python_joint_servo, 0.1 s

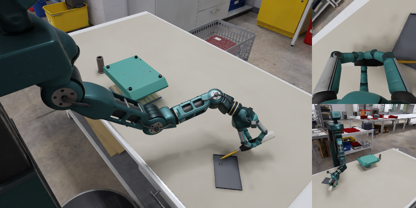R joints 15 42 59 -67 -55 -127, 642 -327 72, 11 -64 -76, -51 63 -59, 16, tips 0 -8 143, 6 4 144, -29 17 153. Torso joints 546. Base. Camera -33 -556 813, 46 59 -67, 79 -61 1
arm.servo_j([0.264, 0.738, 1.021, -1.174, -0.957, -2.225])
arm.gripper.move(0.016)
arm.move_thumb(0.000, -0.008, 0.143)
arm.move_index(0.006, 0.004, 0.144)
arm.move_middle(-0.029, 0.017, 0.153)
torso.move(0.546)
base.move(0.000, 0.000, 0.000)

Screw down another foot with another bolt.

arm.servo_j([0.264, 0.726, 1.047, -1.165, -0.963, -2.240])
arm.gripper.move(0.001)
arm.move_thumb(0.000, -0.004, 0.141)
arm.move_index(-0.007, -0.003, 0.134)
arm.move_middle(0.010, -0.005, 0.129)
